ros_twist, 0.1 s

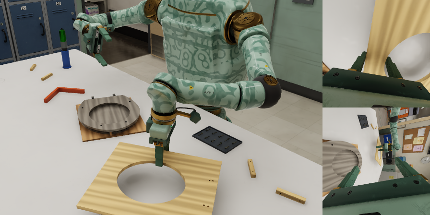R 430 -166 1003, 12 94 -33, -4 33 94, 103. L 564 316 841, 0 -4 -100, 83 55 -2, 55. Base. Camera 1081 906 1402, -58 -67 -46, -75 66 0

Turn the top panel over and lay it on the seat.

right_twist: {linear: {x: -0.011, y: 0.028, z: 0.000}, angular: {x: 0.37, y: 0.52, z: -0.03}}
right_gripper: {position: 0.102}
left_twist: {linear: {x: -0.061, y: -0.145, z: 0.139}, angular: {x: -0.55, y: 0.02, z: -0.03}}
left_gripper: {position: 0.044}
cmd_vel: {linear: {x: 0.000, y: 0.000}, angular: {z: 0.00}}
